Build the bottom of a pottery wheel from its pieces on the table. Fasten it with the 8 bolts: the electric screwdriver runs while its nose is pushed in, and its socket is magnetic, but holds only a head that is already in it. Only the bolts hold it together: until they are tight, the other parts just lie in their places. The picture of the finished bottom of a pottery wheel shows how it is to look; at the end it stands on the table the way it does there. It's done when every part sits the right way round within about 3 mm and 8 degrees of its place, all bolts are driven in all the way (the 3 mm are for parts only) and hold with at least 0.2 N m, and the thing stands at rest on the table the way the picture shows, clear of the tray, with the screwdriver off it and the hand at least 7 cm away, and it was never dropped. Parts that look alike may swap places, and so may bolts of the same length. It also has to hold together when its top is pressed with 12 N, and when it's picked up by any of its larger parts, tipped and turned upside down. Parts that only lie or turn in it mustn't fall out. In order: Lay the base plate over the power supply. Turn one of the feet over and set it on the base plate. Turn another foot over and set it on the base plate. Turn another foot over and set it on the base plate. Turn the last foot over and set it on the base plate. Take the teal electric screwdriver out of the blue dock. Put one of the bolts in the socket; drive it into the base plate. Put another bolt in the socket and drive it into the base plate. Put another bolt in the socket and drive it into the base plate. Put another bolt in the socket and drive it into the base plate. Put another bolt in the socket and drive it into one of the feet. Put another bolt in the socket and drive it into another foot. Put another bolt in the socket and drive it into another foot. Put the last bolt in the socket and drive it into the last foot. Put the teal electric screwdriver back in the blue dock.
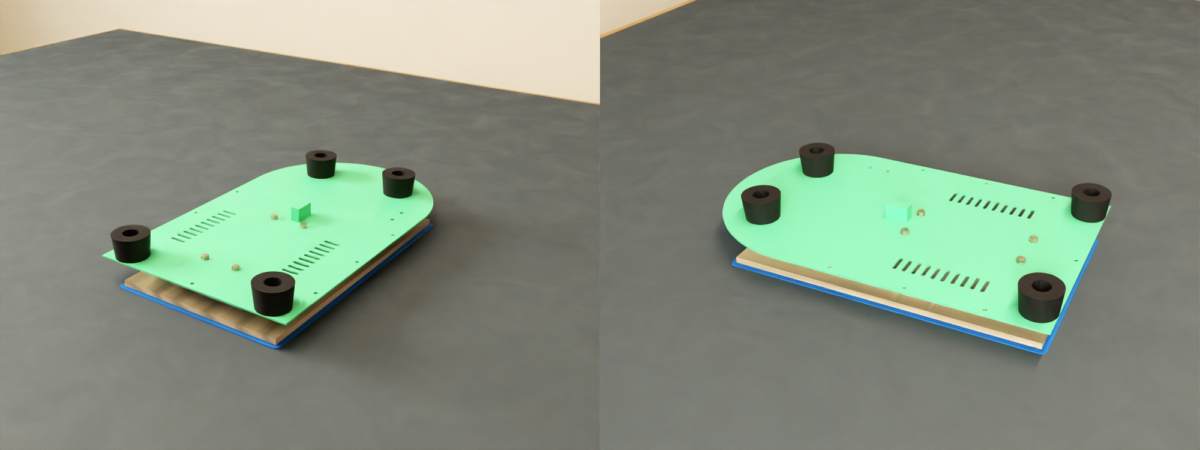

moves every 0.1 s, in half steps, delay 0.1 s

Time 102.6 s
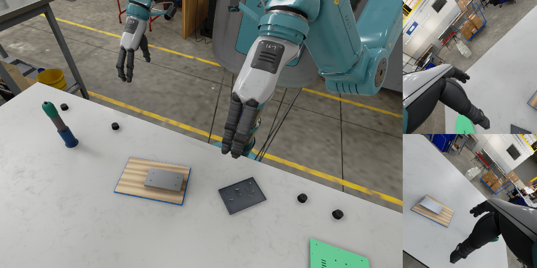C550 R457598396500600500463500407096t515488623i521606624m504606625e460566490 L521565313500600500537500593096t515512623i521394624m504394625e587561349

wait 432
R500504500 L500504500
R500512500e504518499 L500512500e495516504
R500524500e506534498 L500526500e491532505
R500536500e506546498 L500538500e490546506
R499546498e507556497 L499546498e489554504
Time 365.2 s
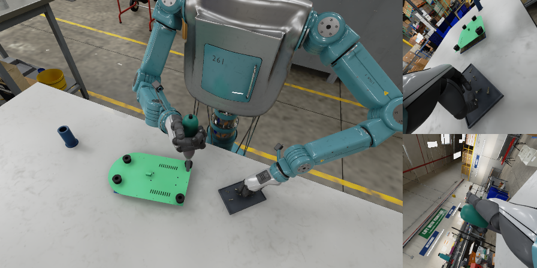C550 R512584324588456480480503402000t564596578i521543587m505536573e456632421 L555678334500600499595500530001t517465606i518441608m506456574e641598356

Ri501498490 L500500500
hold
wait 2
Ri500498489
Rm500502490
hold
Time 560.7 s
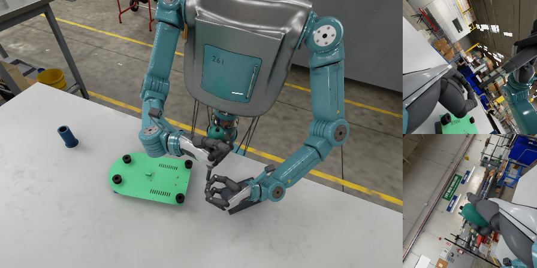C550 R526587326585458531534500406000t564596578i521531576m505529562e467624403 L512639321411479540540503592000t518461606i519449608m507456571e616630368

L498490501498494501500
L498490501
L500492500498498501500
L500494500
hold
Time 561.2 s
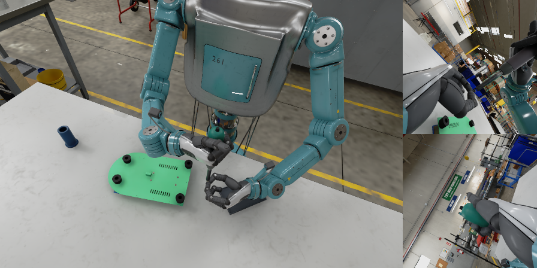C550 R526587326585458531534500406000t564596578i521531576m505529562e467624403 L512637321409479537537504593000t518461606i519449608m507456571e616630370

L500498500
L500498500
hold
L499498503
hold
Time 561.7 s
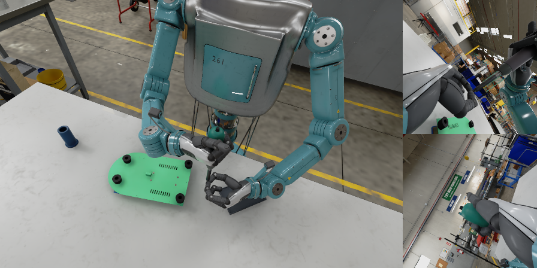C550 R526587326585458531534500406000t564596578i521531576m505529562e467624403 L512636321409479537537504593000t518461606i519449608m507456571e616630370

L500498500
hold
L501498497
L502498499
L503498501
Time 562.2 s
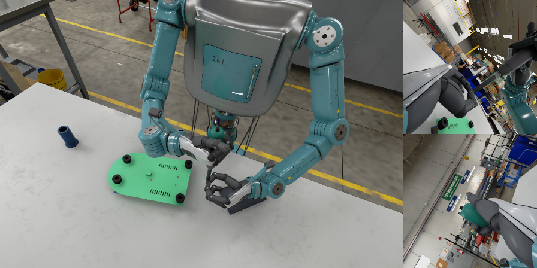C550 R526587326585458531534500406000t564596578i521531576m505529562e467624403 L512636321409479537537504593000t518461606i519449608m507456571e617630369

L500498504
L499498503
L498498501
hold
L500500500
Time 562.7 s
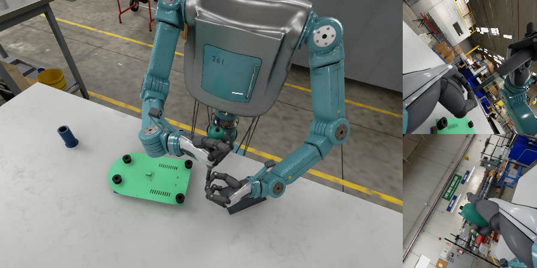C550 R526587326585458531534500406000t564596578i521531576m505529562e467624403 L512636322409479537537504593000t518461606i519449608m507456571e617630370

L500502500
L500504500
L500508500
L500512500
L500512500
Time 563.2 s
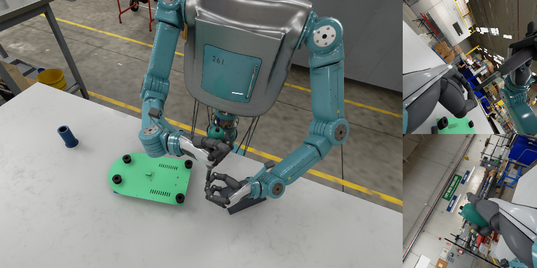C550 R526587326585458531534500406000t564596578i521531576m505529562e467624403 L512638321409479537537504593000t518461606i519449608m507456571e616630370

L500508500
L500504500
hold
hold
hold
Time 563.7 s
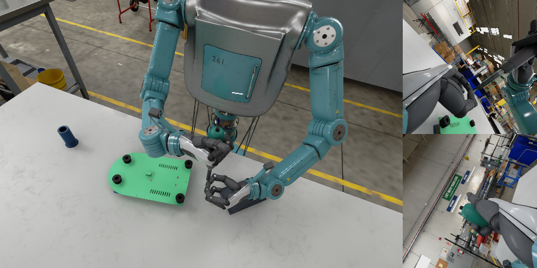C550 R526587326585458531534500406000t564596578i521531576m505529562e467624403 L512638321409479537537504593000t518461606i519449607m507457571e616631370

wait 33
R501496502 L500502500t500501500i500497500m500500501
R501494502 L500504500t500504500i499492500m500500502
R501488502 L502508499t500506501i499491501
R498482501 L506508498m500500502
R496474501 L515508494t500503500m500500502
R487474501e480492497 L524508495499500496500t500501500
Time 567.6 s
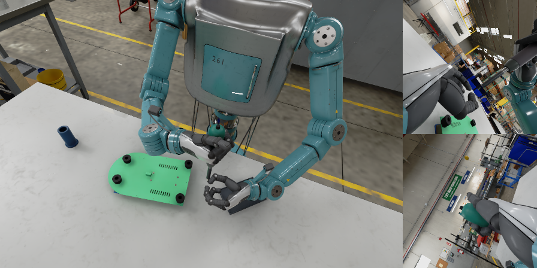C550 R526584326585458531534500406000t564596578i521531576m505529562e466623403 L513640321409479537537505593003t518466607i518440608m507457573e616631370

R474478504498504501500 L527510498494502490500
R459490505500506500500 L524514506488504479500
R448504505500508500500 L515516518479506467500
R448526503500510500500 L511524528473506457500
R457550499501514502500 L508530533468508450500
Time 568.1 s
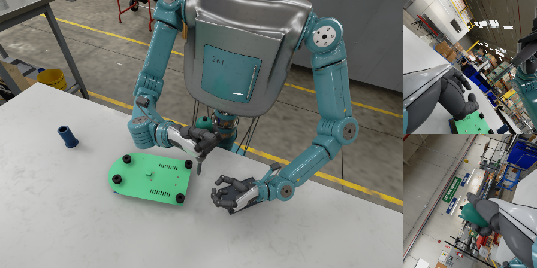C550 R515583327587458526528500404000t564596578i521531576m505529562e459625407 L518645324409506541542508591004t518467607i518440608m507457574e626624367

R468570495501518502500 L513532534467510446500
R476584492498522501500 L522532528467510446500
R482588492498524501500 L529532521467510448500
R486580492500524500500 L536530516469510452500
R489570494500520500500e518520525 L538528511469508454500
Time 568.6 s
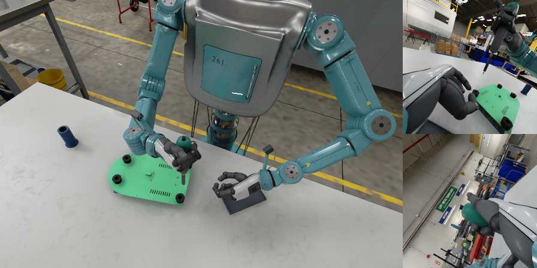C550 R509602324590458510511500401000t564596578i521531576m505529562e464633416 L524655330425554539553512584004t518467607i518440608m507457574e634603354

R493560494501516502500 L545532506471508453500
R496552495501510502500 L555536503470510449500e481402451
R497540499501506502500 L561540498468510446500
R500530500 L564542495468510446500
R500520500 L557542493470510449500e466452472
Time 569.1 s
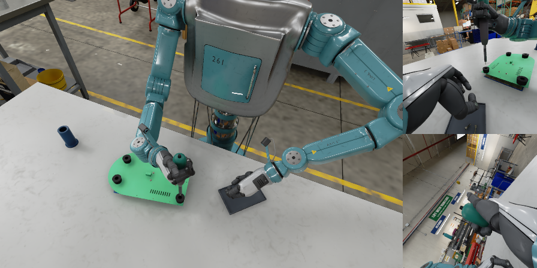C550 R508616323591458500500500400000t564596578i521531576m505529562e468635419 L539665330460589522564509577004t518467607i518440608m507457574e630580342

R500512500 L545544495471508453500e467482481
R500506500 L528544500476508460500e464504484
L511538502481506467500e460516485
L501530504486504475500
L497520503490504485500e478516493
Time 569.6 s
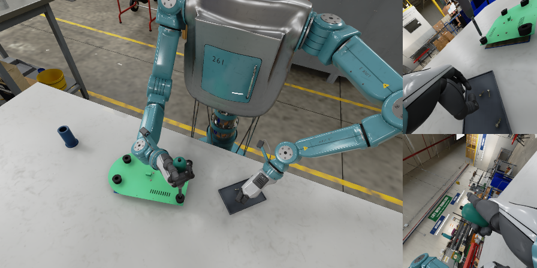C550 R508619323591458500500500400000t564596578i521531576m505529562e468635418 L548677329497600502570501571004t518467607i518440608m507457574e621580338

L498510501495502493500
hold
hold
hold
hold
hold
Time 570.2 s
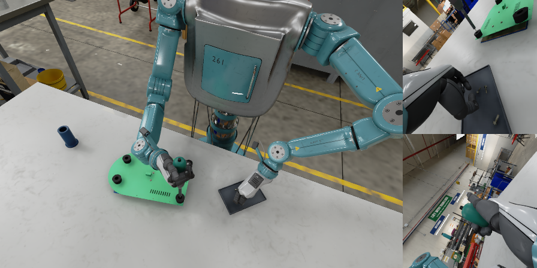C550 R508619323591458500500500400000t564596578i521531576m505529562e468635418 L548678329500600500571500570004t518467607i518440608m507457574e620582338

hold
hold
hold
hold
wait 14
R499504498
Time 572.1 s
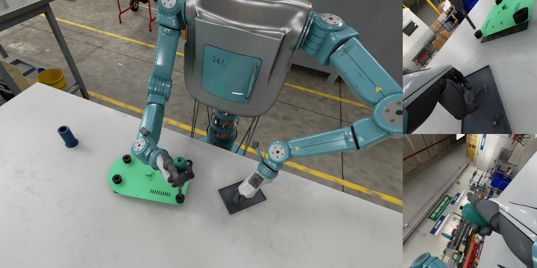C550 R508619323591458500500500400000t564596578i521531576m505529562e468635418 L548678329500600500571500570004t518467607i518440608m507457574e620582338

R499508498
R501510497
R500510500
R500510500
R500508500
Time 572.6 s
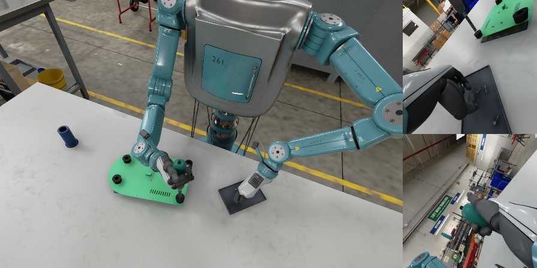C550 R507622323591458500500501400000t564596578i521531576m505529562e469635418 L548678329500600500571500570004t518467607i518440608m507457574e620582338

R500506500
hold
R501502502
hold
R502502499
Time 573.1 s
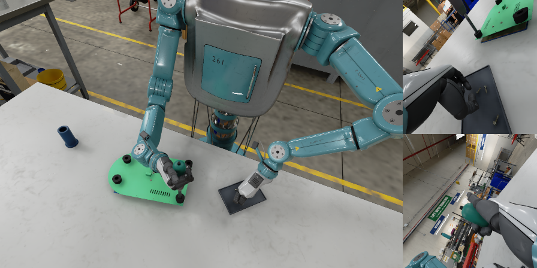C550 R507623323591458500500500400000t564596578i521531576m505529562e469635418 L548678329500600500571500570004t518467607i518440608m507457574e620582338

R502502499
R500502500
hold
R500502500
hold
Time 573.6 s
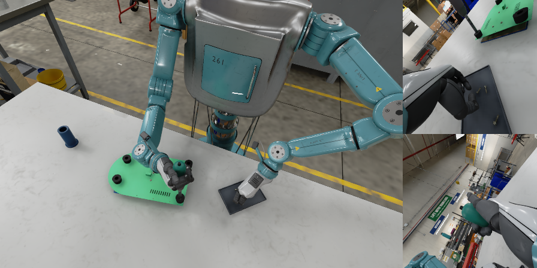C550 R507624323591458500500501400000t564596578i521531576m505529562e469635417 L548678329500600500571500570004t518467607i518440608m507457574e620582338

hold
R501498502
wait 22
R500500500
hold
R501502497
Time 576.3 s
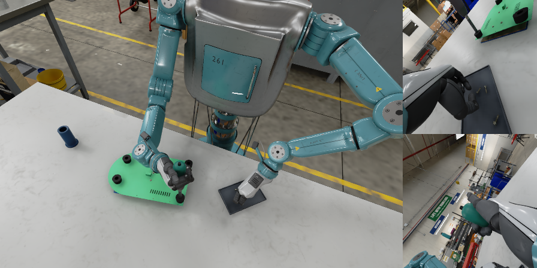C550 R507624323591458500500500400000t564596578i521531576m505529562e469635417 L548678329500600500571500570004t518467607i518440608m507457574e620582338

R501502497
R500502500
R500502500
R503502501
hold
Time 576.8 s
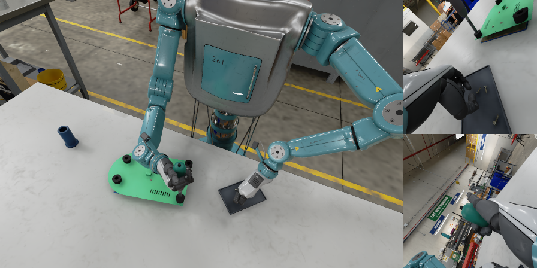C550 R508625323591458500500500400000t564596578i521531576m505529562e470635417 L548678329500600500571500570004t518467607i518440608m507457574e620582338

R501500502
R498500501
hold
R502500499
R503500501
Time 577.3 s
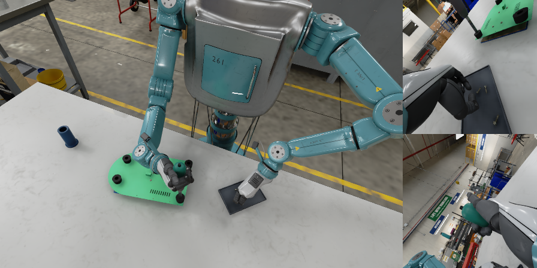C550 R507625323591458500500500400000t564596578i521531576m505529562e470635417 L548678329500600500571500570004t518467607i518440608m507457574e620582338

hold
R498500501
R497500499
hold
R500500500
hold
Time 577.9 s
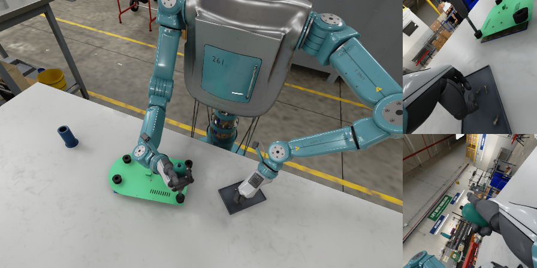C550 R507625323591458500500501400000t564596578i521531576m505529562e470635417 L548678329500600500571500570004t518467607i518440608m507457574e620582338

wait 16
R500502500
R500504500
R500506500
hold
R500506500
hold
R498506501
hold
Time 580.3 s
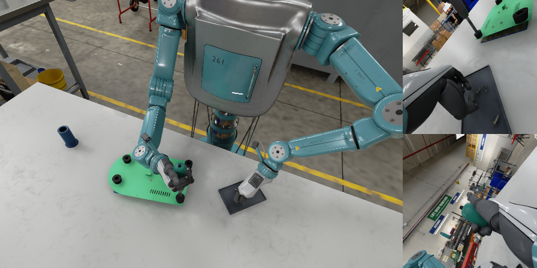C550 R508626323591459500500500400000t564596578i521531576m505529562e470635417 L548678329500600500571500570004t518467607i518440608m507457574e620582338

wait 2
R500506500
Re522500496
hold
R500506500
R497508499
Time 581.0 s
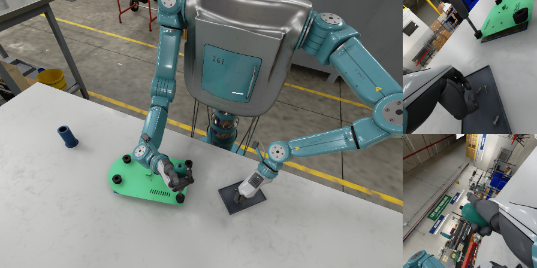C550 R508626323591459500500500400000t564596578i521531576m505529562e472634417 L548678329500600500571501570004t518467607i518440608m507457574e620581338

R497506499
hold
hold
R498506501
hold
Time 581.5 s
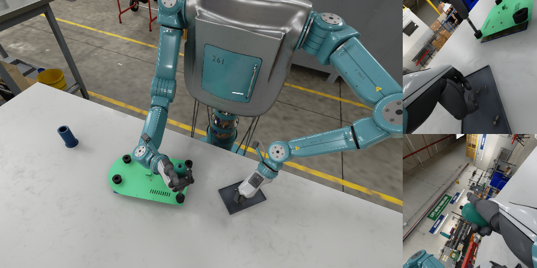C550 R508626323591459500500500400000t564596578i521531576m505529562e472634417 L548678329500600500571500570004t518467607i518440608m507457574e620581338

R497508499
hold
hold
hold
hold
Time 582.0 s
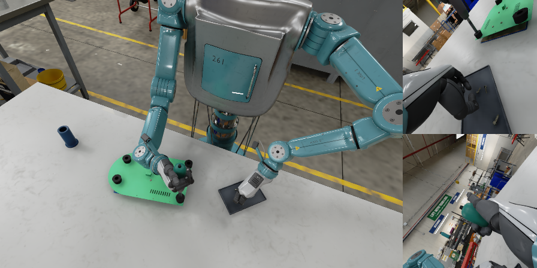C550 R508626323591459500500500400000t564596578i521531576m505529562e472634416 L548678329500600500571500570004t518467607i518440608m507457574e620581338

hold
hold
hold
hold
R500506500
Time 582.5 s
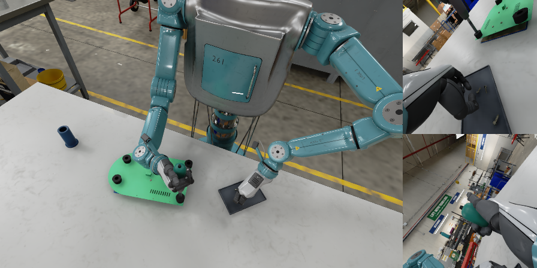C550 R508626323591459500500500400000t564596578i521531576m505529562e472634416 L548678329500600500571500570004t518467607i518440608m507457574e620581338

hold
R498508501
hold
R497506499
hold
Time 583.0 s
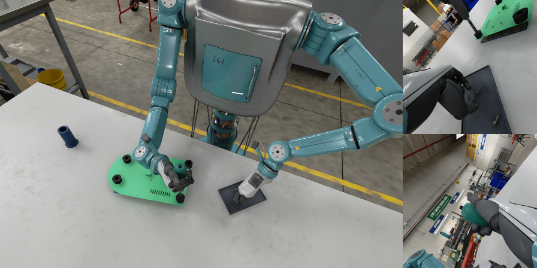C550 R508627323591459500500500400000t564596578i521531576m505529562e472634416 L548678329500600500571500570004t518467607i518440608m507457574e620581338

hold
hold
R498508501
hold
hold
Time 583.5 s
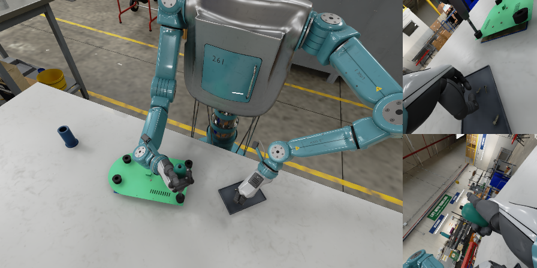C550 R508627323591459500500500400000t564596578i521531576m505529562e473634416 L548678329500600500571500570004t518467607i518440608m507457574e620581338

hold
hold
hold
hold
R499508498
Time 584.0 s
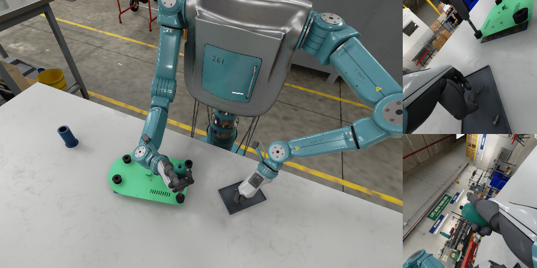C550 R508627323591459500500500400000t564596578i521531576m505529562e473634416 L548678329500600500571500570004t518467607i518440608m507457574e620581338

hold
hold
hold
Ri501502489
hold
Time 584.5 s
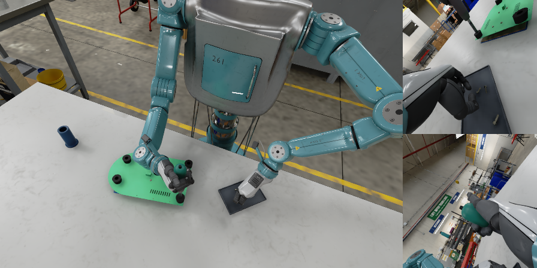C550 R508627323591459500501501400000t564597578i521530575m505529561e472634416 L548678329500600500571501570004t518467607i518440608m507457574e620581338

hold
R498506501
hold
hold
R498508501
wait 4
L498502501
L495502504
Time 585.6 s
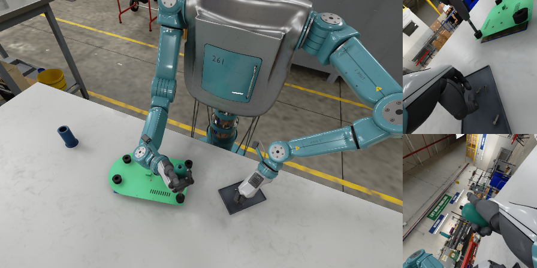C550 R508627323591459500500500400000t564596578i521530575m505529562e473634416 L548678329500600500571500570004t518467607i518440608m507457574e620582338

L494502507e500510500
L492504507
L492506507e499514503
R497506499 L491506505
L493508505e497514503
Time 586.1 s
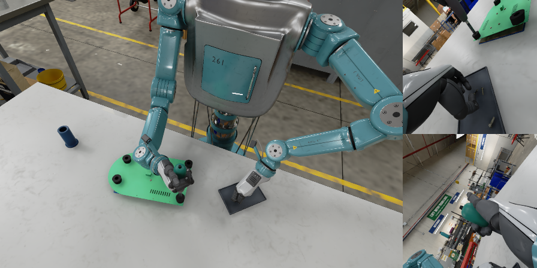C550 R508627323591459500500500400000t564596578i521530575m505529562e472635416 L547679331500600500571500570004t518467607i518440608m507457574e619584338

L495510504
L495508504e504516505
L499508503
L499506498e507514506
L499506498
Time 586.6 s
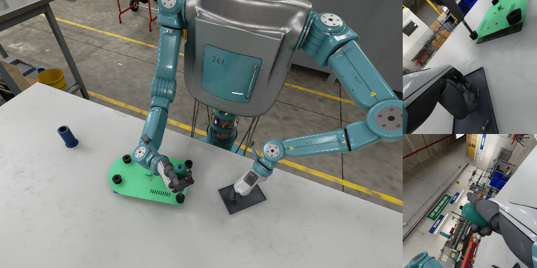C550 R508627323591459500500500400000t564596578i521530575m505529562e472635416 L546681332500600499571500570004t518467607i518440608m507457574e620588340

hold
L502504499
hold
L500500500i500499500
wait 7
Lt500498500i500502500
Lt500495500i500505500
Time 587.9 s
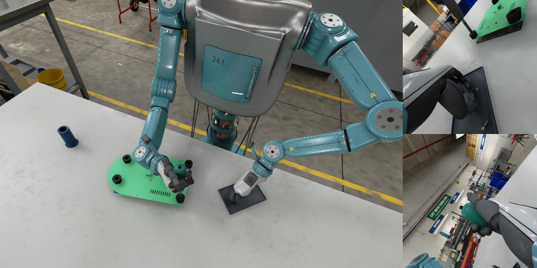C550 R508627323591459500500500400000t564596578i521530575m505529562e472635416 L546681332500600500571500570004t518467607i518439608m507457574e620588340

Li500505500
Li501505500
Li501505500
Lt500499500i501505500
Lt500498500
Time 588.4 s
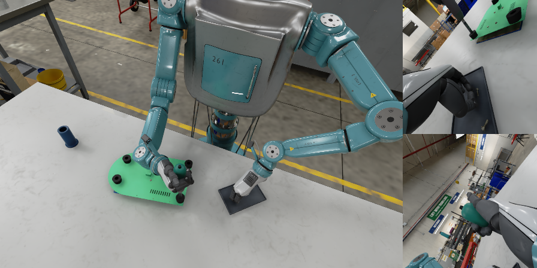C550 R508627323591459500500500400000t564596578i521530575m505529562e472635416 L546681332500600500571501570000t518462607i519448608m507457574e620588340

Lt500496500
Lt500500499i500501499
Lt500500499i500502499m500500498
hold
Lt500499499i500502499m500500497
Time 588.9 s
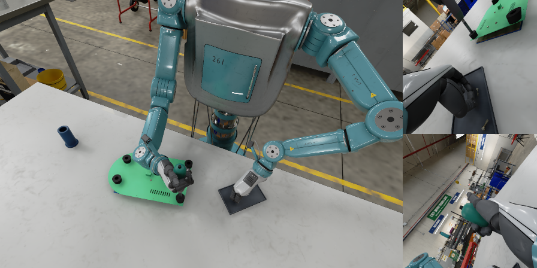C550 R508627323591459500500500400000t564596578i521530575m505529562e472635416 L546681332500600500571501570000t518462606i519449608m507456573e620588340

hold
hold
hold
hold
Lm500500499
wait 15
R497502499 L499498498
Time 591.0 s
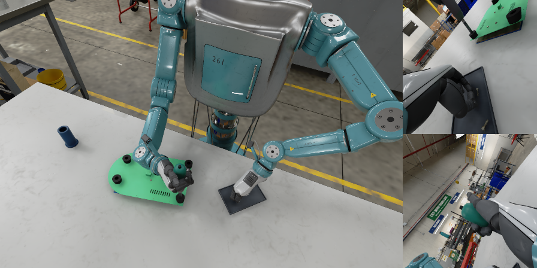C550 R508627323591459500500500400000t564596578i521530575m505529562e472635416 L546681332500600500571500570000t518462606i519449608m507456570e620588340

R497498499 L500494500
R498492501e490500502 L500486500
R499484503 L497478499497500497500e507494502
R500472500 L492468495489504494500
R502456499e489500504 L486460491480506488500
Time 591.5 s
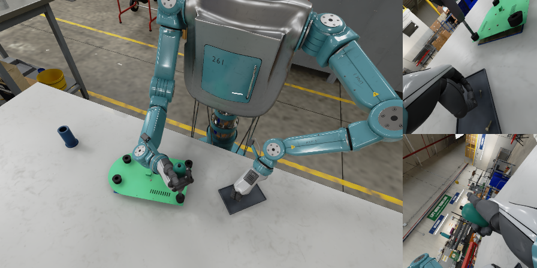C550 R508623323591458500500501400000t564597578i521530575m505529561e471635418 L545675331503600494572502569000t518462606i519449608m507456570e621587340

R509444501500498500500 L478452483469510482500
R518434502 L472450477460514475500
R531424503500496500500 L467450476454516470500
R540418504498494501500e489496494 L466448479452516469500
R546412502498494501500 L461448483452516469500
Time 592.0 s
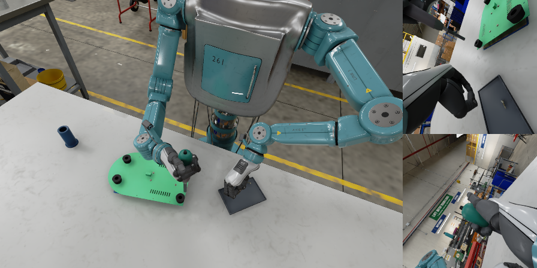C550 R515604323591458504504500400000t564597578i521530575m505529561e468635418 L538662323523587456582508557000t518462606i519449608m507456570e607582335

R550410502500496500500 L457450484452516471500
R555410503500494500500 L453450488452514471500
R555414504500494500500 L450452492452514469500
R548422503500496500500e486474469 L442452494450516470500e398490509
R542430503501496502500 L439452498452516471500e409498514
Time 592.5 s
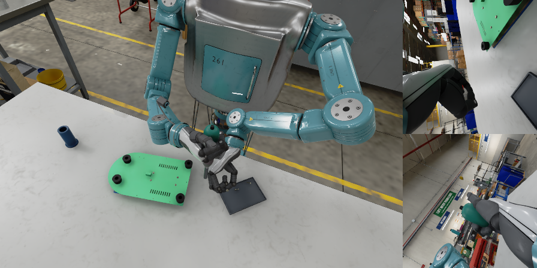C550 R528582324590457508509500400000t564597578i521530575m505529561e466630411 L524647319533551420591506541000t518462606i519449608m507456570e583580334

R530448501 L441454503455514472500e432516518
R520466501501498502500 L449462507461512476500e453528518
R509482501 L461472504472510483500e469522514
L474484504480506488500
L485492501489504494500
